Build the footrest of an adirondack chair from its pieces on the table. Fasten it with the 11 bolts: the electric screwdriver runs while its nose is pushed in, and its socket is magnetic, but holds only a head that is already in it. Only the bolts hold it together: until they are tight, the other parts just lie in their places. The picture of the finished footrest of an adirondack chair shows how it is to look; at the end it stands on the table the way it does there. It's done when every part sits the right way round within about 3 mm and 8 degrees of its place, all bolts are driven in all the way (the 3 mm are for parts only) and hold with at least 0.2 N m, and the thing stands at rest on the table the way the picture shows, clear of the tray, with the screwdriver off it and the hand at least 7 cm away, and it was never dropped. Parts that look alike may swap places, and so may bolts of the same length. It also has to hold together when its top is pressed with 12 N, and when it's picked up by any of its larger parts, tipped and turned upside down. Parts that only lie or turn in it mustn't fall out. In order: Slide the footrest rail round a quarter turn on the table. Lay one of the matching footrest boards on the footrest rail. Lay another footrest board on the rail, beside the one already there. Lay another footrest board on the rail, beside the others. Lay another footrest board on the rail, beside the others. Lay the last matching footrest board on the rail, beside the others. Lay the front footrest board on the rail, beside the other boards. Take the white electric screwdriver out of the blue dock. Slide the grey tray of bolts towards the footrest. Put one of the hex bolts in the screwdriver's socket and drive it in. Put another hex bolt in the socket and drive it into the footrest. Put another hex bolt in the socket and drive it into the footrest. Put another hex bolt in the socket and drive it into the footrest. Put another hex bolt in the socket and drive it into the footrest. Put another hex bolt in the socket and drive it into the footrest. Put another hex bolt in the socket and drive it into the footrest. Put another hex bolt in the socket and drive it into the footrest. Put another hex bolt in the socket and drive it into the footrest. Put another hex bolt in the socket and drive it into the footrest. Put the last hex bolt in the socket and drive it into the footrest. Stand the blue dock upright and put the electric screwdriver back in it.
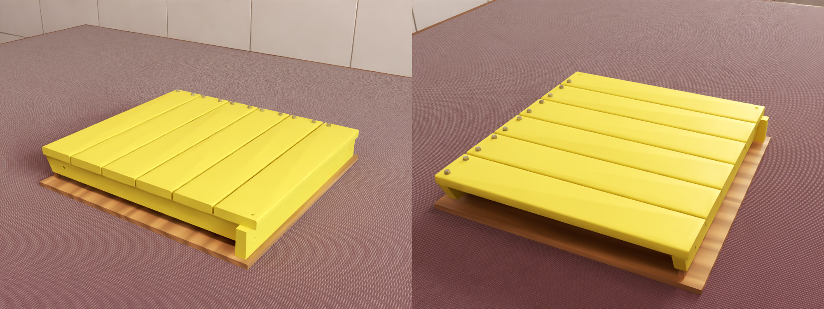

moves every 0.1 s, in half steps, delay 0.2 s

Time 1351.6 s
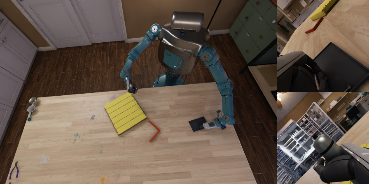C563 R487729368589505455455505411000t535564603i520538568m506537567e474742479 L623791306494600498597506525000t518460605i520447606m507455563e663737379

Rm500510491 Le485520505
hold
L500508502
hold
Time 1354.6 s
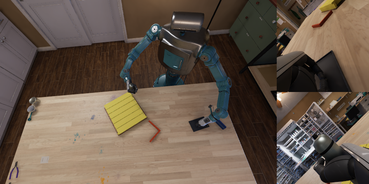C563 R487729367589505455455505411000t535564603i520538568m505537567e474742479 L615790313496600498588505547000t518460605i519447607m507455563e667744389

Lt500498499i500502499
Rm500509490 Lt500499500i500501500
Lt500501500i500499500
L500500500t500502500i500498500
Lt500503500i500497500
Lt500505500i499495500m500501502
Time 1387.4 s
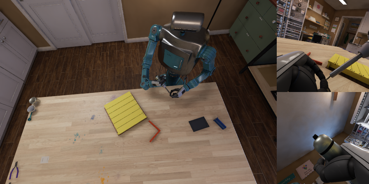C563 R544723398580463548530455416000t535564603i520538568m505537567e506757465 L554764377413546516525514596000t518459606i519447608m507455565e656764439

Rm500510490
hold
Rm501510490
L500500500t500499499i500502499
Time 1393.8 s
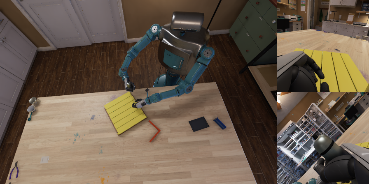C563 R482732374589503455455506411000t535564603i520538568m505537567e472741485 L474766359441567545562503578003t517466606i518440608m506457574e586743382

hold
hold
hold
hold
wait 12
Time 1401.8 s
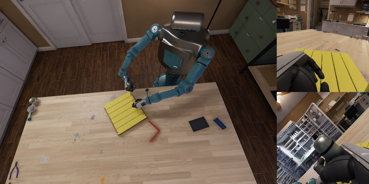C563 R482732374589503455455506411000t535564603i520538568m505537567e472741485 L474766359441567545562503578003t517466606i518440608m506457574e586743382

hold
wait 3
R502500500
R502506500
R504510499
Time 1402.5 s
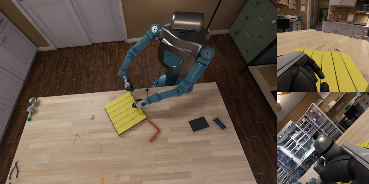C563 R482732374589503455455506411000t535564603i520538568m506537567e472741485 L474766359441567545562503578003t517466606i518440608m506457574e586743382

R502510500
R502506500
R500504500
R500504500m500509490
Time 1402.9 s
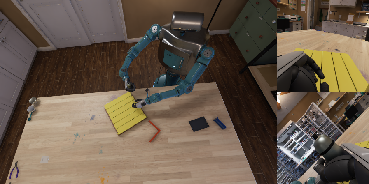C563 R482734373589503455455506411000t535564603i520538568m506537567e473742485 L474766359441567545562503578003t517466606i518440608m506457574e586743382

R502506502
R504506501
R502506502
R502506502
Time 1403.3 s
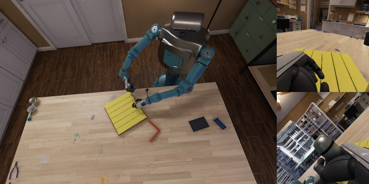C563 R482735374589503455455506411000t535564603i520538568m505537567e473743485 L474766359441567545562503578003t517466606i518440608m506457574e586743382

hold
hold
hold
hold
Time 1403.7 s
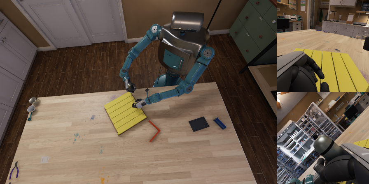C563 R483736374589503455455505411000t535564603i520538568m505537567e473743485 L474766359441567545562503578003t517466606i518440608m506457574e586743382

hold
hold
hold
hold
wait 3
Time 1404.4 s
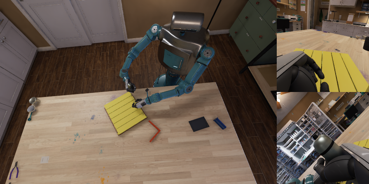C563 R483736374589503455455505411000t535564603i520538568m505537567e473743485 L474766359441567545562503578003t517466606i518440608m506457574e586743382

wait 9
R500500500
R500506500
R500510500
R502512500
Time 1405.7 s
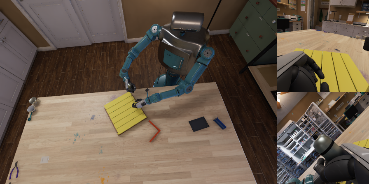C563 R483737374589503455455505411000t535564603i520538568m505537567e474744485 L474766359441567545562503578003t517466606i518440608m506457574e586743382

R502512500
L500500500
hold
hold
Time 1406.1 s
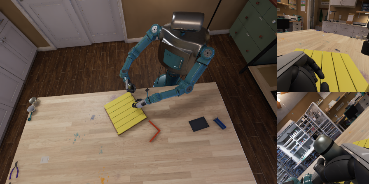C563 R483738374589504455455505411000t535564603i520538568m506537567e474744485 L474766359441567545562503578003t517466606i518440608m506457574e586743382

hold
R500508500e513514495
R500510500
R500510500
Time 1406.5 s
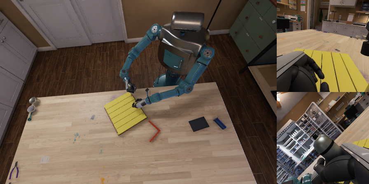C563 R483738374589504455455505411000t535564603i520538568m506537567e475745485 L474766359441567545562503578003t517466606i518440608m506457574e586743382

hold
R500510500
R500510500
hold
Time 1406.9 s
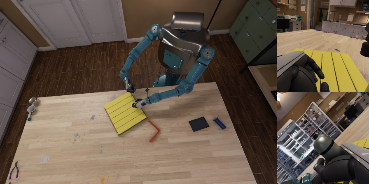C563 R483738373589504455455505411000t535564603i520538568m506537567e475745484 L474766359441567545562503578003t517466606i518440608m506457574e586743382

R500510502
hold
R500510500
R500510500
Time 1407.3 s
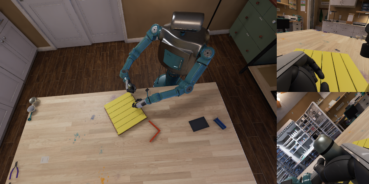C563 R483739374589505455455505411000t535564603i520538568m506537567e475745484 L474766359441567545562503578003t517466606i518440608m506457574e586743382

R500510500m499509489
L508500498
L518500496500498498500
R500512500 L535502491499494494500
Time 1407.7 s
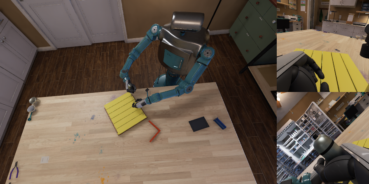C563 R483739374589505455455505411000t535564603i520538568m505537567e475746484 L475766359441567545562503578003t517466606i518440608m506457574e587743382

Rm500509490 L552502485498492490500
L574502481498488488500
L589502477497486486500
L599500477497486486500e582518481
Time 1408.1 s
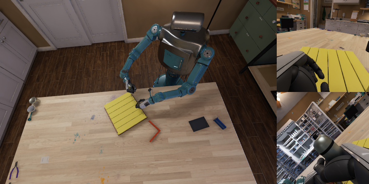C563 R483739373589505455455505411000t535564603i520538568m505537567e476746484 L486766356442571540558501582003t517466606i518440608m506457574e596747380

L603498476497484484500
L603500476497484484500
R498512502 L599502477497484484500
Rm501509490 L600504479496484482500
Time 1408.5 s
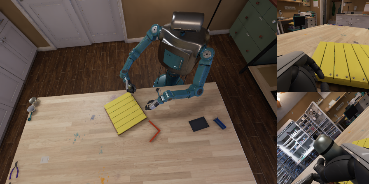C563 R483739373589505455455505411000t535564603i520538568m505537567e476746484 L507766351445578531547498588003t517466606i518440608m506457574e612751377

R500510500 L600504479498484482500
R500510500 L601504477498484482500
L603502474496484482500
R500512500 L604500472497484484500e578478494
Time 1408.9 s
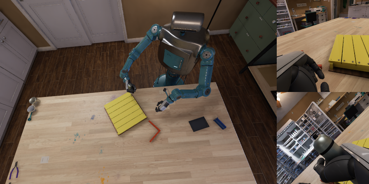C563 R483739374589505455455505411000t535564603i520538568m506537567e476746484 L529767346452584523536495593003t517466606i518440608m506457574e628751376

L603502472497484484500
L603504472496484482500
L601504473496484482500
Rm499510490 L601502473496484482500
